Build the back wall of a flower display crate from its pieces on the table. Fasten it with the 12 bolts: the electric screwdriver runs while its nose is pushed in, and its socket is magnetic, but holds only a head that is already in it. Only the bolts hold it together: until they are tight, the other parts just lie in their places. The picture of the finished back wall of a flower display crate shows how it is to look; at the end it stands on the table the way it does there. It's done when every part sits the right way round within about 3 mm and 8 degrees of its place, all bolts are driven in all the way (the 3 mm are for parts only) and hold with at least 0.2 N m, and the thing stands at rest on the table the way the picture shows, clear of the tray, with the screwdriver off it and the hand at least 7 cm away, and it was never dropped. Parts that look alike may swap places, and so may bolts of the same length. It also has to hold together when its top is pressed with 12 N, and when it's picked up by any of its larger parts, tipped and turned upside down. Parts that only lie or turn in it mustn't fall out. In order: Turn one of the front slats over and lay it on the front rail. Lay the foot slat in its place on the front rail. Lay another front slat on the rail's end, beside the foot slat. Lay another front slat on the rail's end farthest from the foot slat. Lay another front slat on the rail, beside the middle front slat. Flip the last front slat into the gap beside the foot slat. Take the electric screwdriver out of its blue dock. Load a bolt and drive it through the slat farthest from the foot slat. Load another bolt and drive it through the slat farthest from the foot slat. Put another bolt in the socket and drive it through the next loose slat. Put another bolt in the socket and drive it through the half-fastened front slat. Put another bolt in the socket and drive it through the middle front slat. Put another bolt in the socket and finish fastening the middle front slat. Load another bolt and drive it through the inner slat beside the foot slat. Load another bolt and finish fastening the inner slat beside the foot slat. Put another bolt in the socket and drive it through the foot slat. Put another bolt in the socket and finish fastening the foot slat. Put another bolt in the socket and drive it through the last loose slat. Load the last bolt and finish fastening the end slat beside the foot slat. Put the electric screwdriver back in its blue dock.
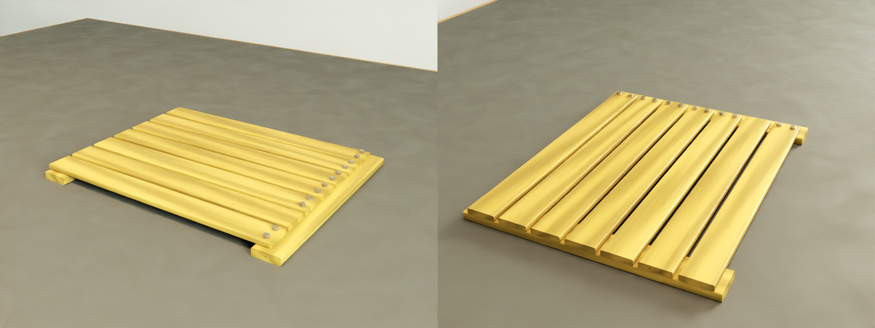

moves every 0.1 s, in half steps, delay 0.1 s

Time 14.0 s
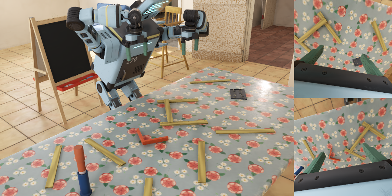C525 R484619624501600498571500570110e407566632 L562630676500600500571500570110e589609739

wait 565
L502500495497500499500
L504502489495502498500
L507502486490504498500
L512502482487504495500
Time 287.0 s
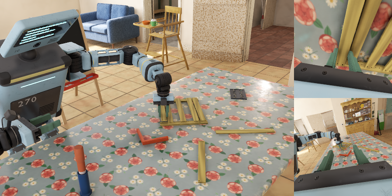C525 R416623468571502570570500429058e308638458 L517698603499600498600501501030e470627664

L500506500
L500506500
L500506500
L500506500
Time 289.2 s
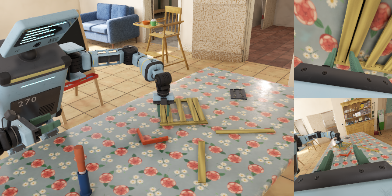C525 R416623468571502570570500429058e308638458 L517695603499600499600501501037e470626664

L500464500
L500472500
L501480497
hold
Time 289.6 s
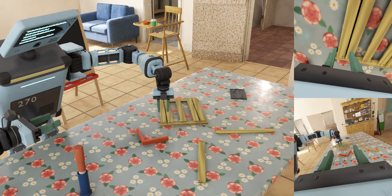C525 R416623468571502570570500429058e308638458 L517689603499600499600501502037e470625665

L500498500
hold
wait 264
R500498500 L498500496500500500521
R500490500 L494500485500506500500
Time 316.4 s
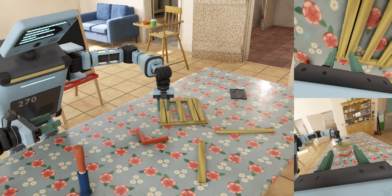C525 R416623468571502570570500429058e308638458 L517689603499600499600501502037e470625665

R500480500 L490500472500514500500
R500468500 L483502451499522498500
R500456500 L475502434499530498500
R500452500 L469502420500536500500
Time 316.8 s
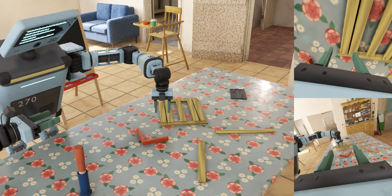C525 R416618468571502570570500429058e308635458 L514689595499600498599501489058e472625659

R500454500 L466504412500540500500e521498438
R500464500 L467504410502542499500
R499476498 L467502410501542497500
L467502410499540498500
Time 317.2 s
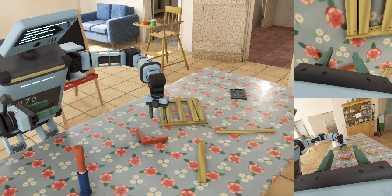C525 R417609468571502571571500429058e309632457 L507690578499600499593501463058e476625649

R500496500 L468502412500540500500
L468502412500542500500
R500500500 L467502410500542500500
L467502410500540500500e499498418
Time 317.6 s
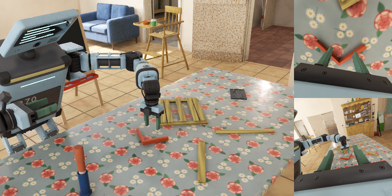C525 R417608468571502570571500429058e310631457 L499690556500600500574500433058e478627628

L467504410499540498500
L467504410499542498500
L467504410500542500500
L466504408500540500500
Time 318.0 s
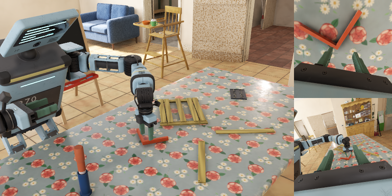C525 R416608468571502570570500429058e310631457 L492691536500600500550500413058e476628609

L464504409499540498500
L465504411499542498500
L468504412500540500500
L468504418500536500500
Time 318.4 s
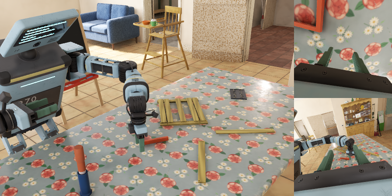C525 R416608468571502570570500429058e310631457 L485692519500600501525501403058e470629594

L473504429499532498500
L482502449499524498500
L488500468500516500500
L495500485
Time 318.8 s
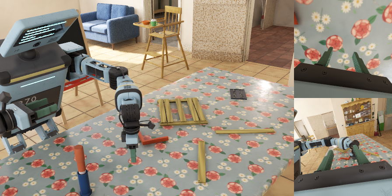C525 R416608468571502570570500429058e310631457 L479693503500600501501501400058e460630578

hold
hold
hold
hold
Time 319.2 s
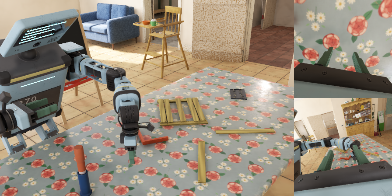C525 R416608468571502570570500429058e310631457 L478693501500600501498501400058e459630576

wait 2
B501502500
B501504500
B502507500
B503510500
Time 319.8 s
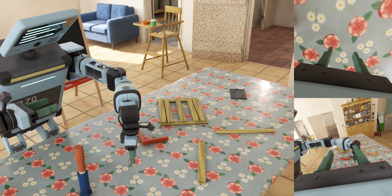C525 R417608468571502570570500429058e311631458 L479693502500600501498501400058e460630577

B504513500
B504516500
B504518500
B505520500
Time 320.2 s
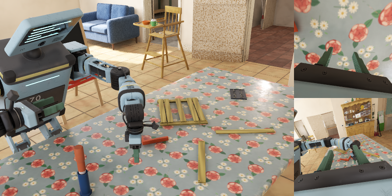C525 R423608471571502570570500429058e317631461 L485693505500600501498501400058e466630580

B506522500
B507525500
B507527500
B508529500
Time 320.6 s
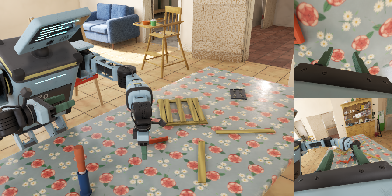C525 R432608477571502570570500429058e326631467 L494693510500600501498501400058e476630586

B508531500
B509532500
B509534500
B510535500
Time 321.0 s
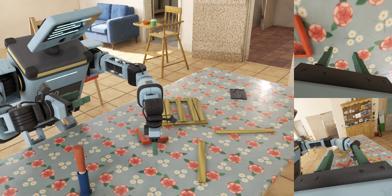C525 R444608484571502570570500429058e339631474 L506693517500600501498501400058e488630593

B510536500
B510537500
B510539500
B510539500
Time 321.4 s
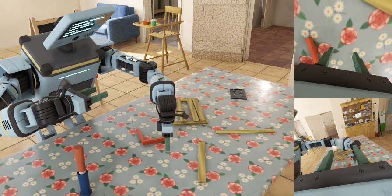C525 R459608492571502570570500429058e354631482 L521693525500600501498501400058e503630601

B511539500
B511540499
B511540499
B510540500
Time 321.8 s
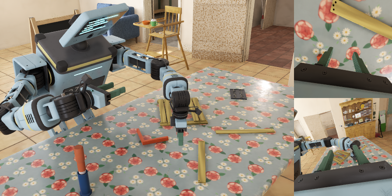C525 R474608501571502570570500429058e369631491 L536693534500600501498501400058e519630610

B510539500
B510539500
B511538500
B510537500
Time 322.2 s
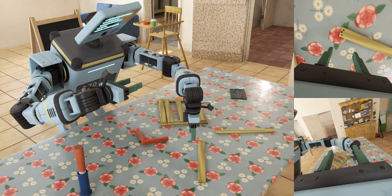C525 R490608510571502570570500429058e385631500 L551693543500600501498501400058e534630619

B510536500
B509535500
B509534500
B509532500
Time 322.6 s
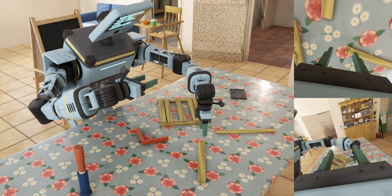C525 R504608518571502570570500429058e398631508 L566693551500600501498501400058e548630626

B508530500
B507528500
B507526500
B507525500
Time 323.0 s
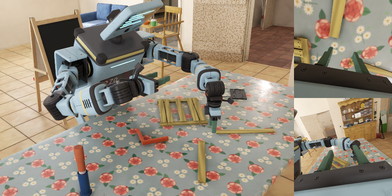C525 R514608524571502570570500429058e407631513 L576693557500600501498501400058e556630631

B506522500
B505520500
B505517500
B504515500
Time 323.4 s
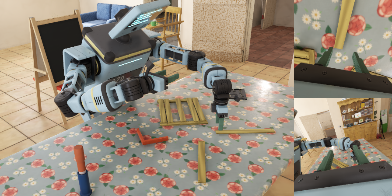C525 R524608529571502570570500429058e418631519 L586693562500600501498501400058e567630637

B503512500
B502509500
B502506500
B501504500
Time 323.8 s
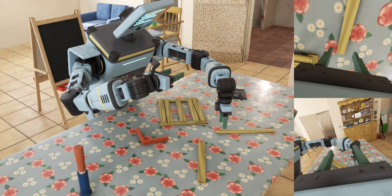C525 R528608532571502570570500429058e421631521 L590693565500600501498501400058e570630639

hold
hold
hold
hold
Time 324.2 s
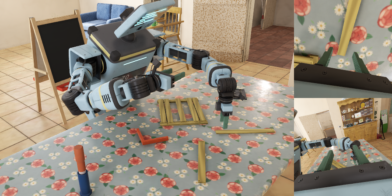C525 R529608532571502570570500429058e422631521 L591693565500600501498501400058e571630640

hold
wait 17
L500502500
L500508500
L500514500
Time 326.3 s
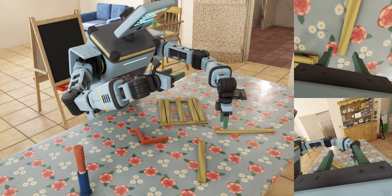C525 R529608532571502570570500429058e422631521 L591693565500600501498501400058e571630640

L502520499
L502526499
L500528500
L500528500
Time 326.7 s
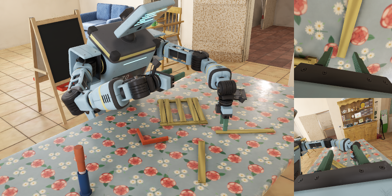C525 R529608532571502570570500429058e422631521 L591698565500600501498501400058e570633639

L500526500
L497522499
L500514500
L500510500
